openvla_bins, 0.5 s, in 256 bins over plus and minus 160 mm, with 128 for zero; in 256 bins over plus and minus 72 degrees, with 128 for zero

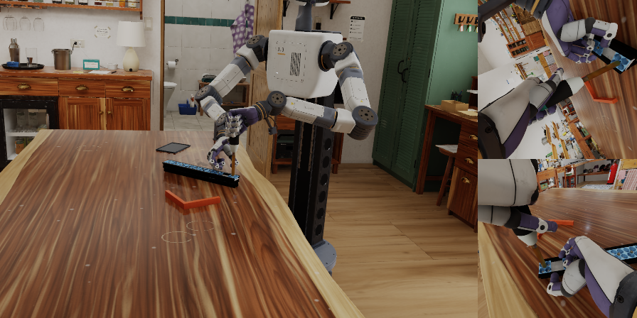R -41 38 1741, 40 85 -34, -79 13 -59, 21, tips 17 22 106, 17 72 107, 6 43 74, -10 40 66, -21 39 60. L -33 -71 1631, -35 61 -72, 92 5 -40, 0, tips 66 -96 78, 21 -32 80, 6 -27 64, -11 -25 55, -27 -28 48. Base. Camera 574, 5 -96 -28

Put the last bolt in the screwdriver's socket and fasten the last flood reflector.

128 128 128 128 128 128 58 128 128 128 128 128 128 128 128 128 128 128 128 128 128 128 128 127 132 128 128 128 0 128 128 128 128 128 128 128 128 128 128 128 128 128 128 128 128 128 128
